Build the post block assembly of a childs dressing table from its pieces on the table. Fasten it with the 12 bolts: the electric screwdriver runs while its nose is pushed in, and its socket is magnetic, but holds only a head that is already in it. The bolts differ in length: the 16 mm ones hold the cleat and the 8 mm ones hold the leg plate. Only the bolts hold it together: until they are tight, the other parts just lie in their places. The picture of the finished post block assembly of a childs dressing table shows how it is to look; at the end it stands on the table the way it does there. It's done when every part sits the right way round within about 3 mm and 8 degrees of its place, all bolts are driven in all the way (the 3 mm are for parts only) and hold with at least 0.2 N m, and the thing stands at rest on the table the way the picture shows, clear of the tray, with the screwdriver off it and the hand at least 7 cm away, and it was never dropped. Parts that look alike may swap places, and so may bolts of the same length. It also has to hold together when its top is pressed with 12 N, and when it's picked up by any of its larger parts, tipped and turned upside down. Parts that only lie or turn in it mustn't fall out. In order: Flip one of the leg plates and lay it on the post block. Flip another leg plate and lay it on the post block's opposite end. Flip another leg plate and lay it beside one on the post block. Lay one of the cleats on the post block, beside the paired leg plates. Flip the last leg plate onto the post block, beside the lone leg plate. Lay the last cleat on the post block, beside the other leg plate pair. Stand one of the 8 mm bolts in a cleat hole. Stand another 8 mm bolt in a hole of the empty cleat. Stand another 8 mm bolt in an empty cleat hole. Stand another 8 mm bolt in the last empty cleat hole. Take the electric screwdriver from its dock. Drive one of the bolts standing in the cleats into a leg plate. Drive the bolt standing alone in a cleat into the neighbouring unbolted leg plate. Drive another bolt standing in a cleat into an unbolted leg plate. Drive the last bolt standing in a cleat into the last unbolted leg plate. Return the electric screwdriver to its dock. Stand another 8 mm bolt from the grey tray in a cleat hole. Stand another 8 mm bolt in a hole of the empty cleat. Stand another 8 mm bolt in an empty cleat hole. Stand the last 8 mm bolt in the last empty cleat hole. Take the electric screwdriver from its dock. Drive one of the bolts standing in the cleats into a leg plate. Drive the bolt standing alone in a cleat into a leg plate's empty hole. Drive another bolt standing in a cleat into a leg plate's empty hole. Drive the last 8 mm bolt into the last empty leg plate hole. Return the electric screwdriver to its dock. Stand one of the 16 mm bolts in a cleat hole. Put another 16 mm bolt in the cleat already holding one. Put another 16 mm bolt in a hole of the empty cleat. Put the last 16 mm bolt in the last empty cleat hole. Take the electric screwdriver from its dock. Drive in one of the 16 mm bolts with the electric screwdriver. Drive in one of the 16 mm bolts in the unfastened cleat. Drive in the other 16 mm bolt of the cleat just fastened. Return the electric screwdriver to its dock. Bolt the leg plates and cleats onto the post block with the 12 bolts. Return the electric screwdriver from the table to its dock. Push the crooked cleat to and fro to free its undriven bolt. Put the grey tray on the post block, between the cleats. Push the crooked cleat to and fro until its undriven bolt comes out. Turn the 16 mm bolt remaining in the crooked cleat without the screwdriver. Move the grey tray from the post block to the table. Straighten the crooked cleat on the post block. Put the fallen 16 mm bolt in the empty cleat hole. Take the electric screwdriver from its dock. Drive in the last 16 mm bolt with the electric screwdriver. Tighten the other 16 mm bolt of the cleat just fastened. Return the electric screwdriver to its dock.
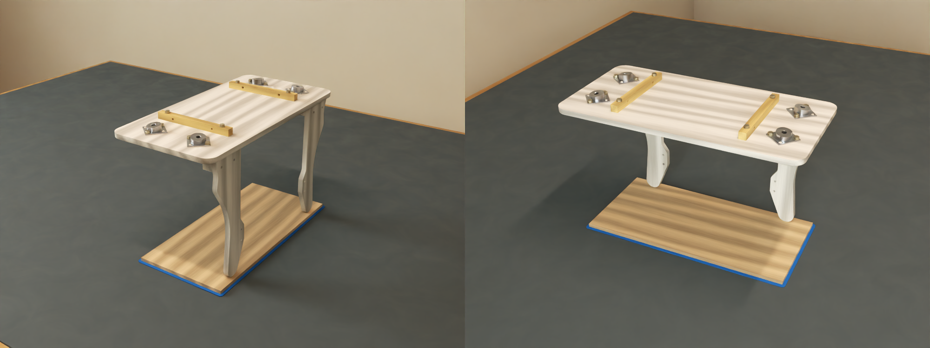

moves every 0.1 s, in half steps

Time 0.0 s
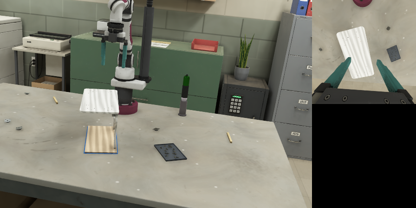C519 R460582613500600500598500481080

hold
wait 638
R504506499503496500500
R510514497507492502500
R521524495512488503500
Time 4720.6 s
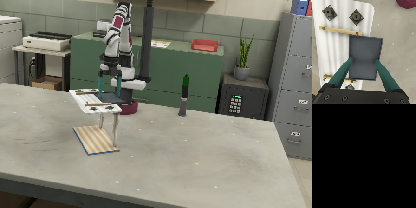C519 R457617610500600501588500547070

hold
hold
hold
hold
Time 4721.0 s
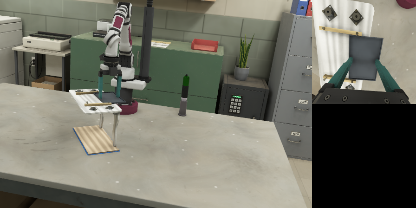C519 R457617610500600501588500547070

hold
hold
hold
hold
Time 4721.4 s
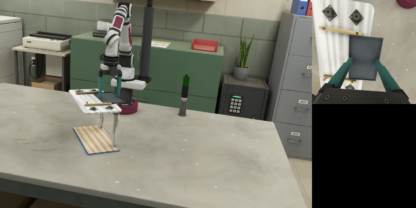C519 R457617610500600501588500547070

hold
R499500498
R498500497500496500500
R496500495500492500500
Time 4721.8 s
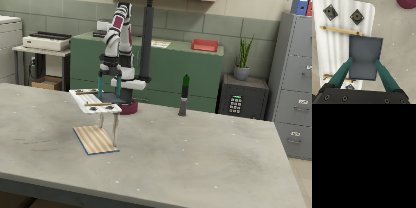C519 R457617610500600501588500548070

R495500496500492500500
R493500498500492500500
R492500499500490500500
R494500499500492500500
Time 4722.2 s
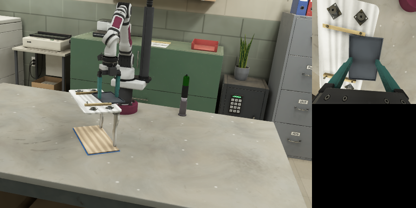C519 R456617610500600501585500552070

R494500499500492500500
hold
hold
hold
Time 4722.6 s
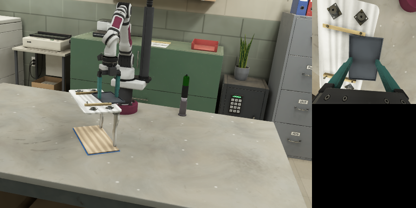C519 R456617610500600501585500553070

hold
hold
hold
hold
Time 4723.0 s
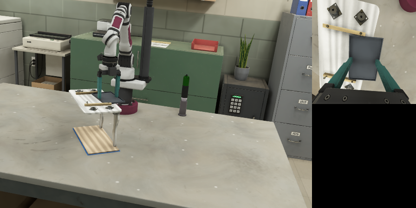C519 R456617610500600501585499553070

hold
hold
hold
hold
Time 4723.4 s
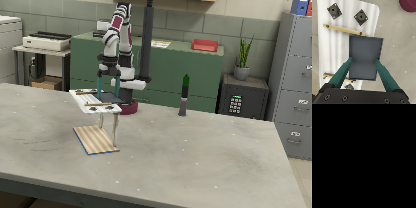C519 R456617610500600501585499553070

R496500498500494500490
hold
hold
R498500501
